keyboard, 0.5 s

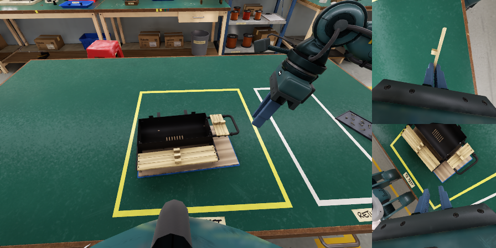R 170 287 306, -34 94 -4, 33 16 93, 24. L -494 354 229, 28 96 4, -38 15 -91, 4. Base. Camera 492, 0 71 71, 100 0 0

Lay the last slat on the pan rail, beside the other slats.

R> a32 r20 w5 k16 e36 j5 L> d110 r20 w30 i5 e14 l6 x4
